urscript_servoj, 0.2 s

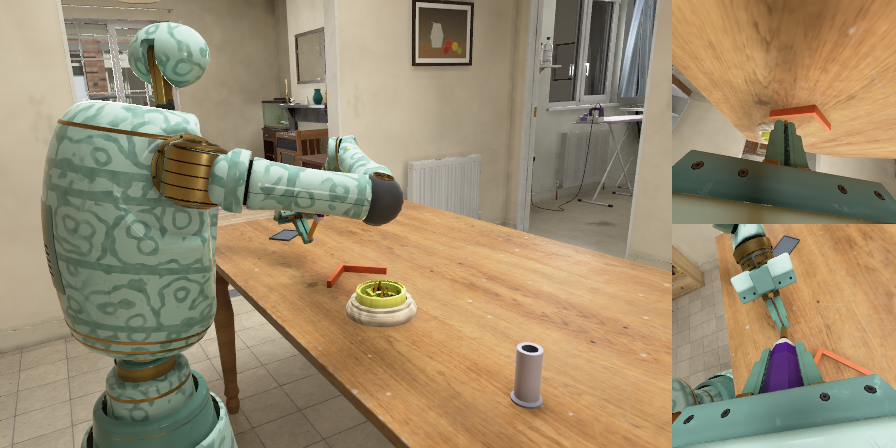R joints 88 24 -76 103 -112 75 -27, 478 57 186, 0 63 -78, 99 -11 -9, 32. L joints 73 57 -76 106 126 -61 139, 479 144 89, 0 -72 -69, 100 0 0, 4. Torso joints 246. Base. Camera -106 -1048 486, 48 84 -26, 86 -50 -4
servoj([1.5305, 0.4195, -1.3212, 1.8026, -1.9608, 1.3004, -0.4771]) # right
rq_move(180) # right
servoj([1.2700, 0.9908, -1.3335, 1.8435, 2.2006, -1.0696, 2.4334]) # left
rq_move(247) # left
set_torso([0.246])
set_base([0.000, 0.000, 0.0000])

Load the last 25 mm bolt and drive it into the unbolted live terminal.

servoj([1.4946, 0.4100, -1.2801, 1.8055, -2.0068, 1.3412, -0.0783]) # right
rq_move(203) # right
servoj([1.2693, 0.9912, -1.3319, 1.8446, 2.2043, -1.0682, 2.4310]) # left
rq_move(255) # left
set_base([0.000, 0.000, -0.0002])
